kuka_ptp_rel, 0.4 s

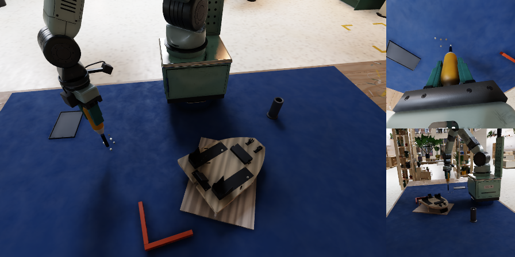R joints 41 33 -12 119 14 29 -19, 262 -351 180, 1 -1 -100, 70 72 0, 35. Camera 740 -129 633, -65 12 -75, 16 99 2

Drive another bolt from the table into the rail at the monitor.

PTP_REL {A1 -0.97, A2 1.44, A3 -0.34, A4 -0.30, A5 -0.22, A6 -0.16, A7 0.88}
GRIP(0.3)
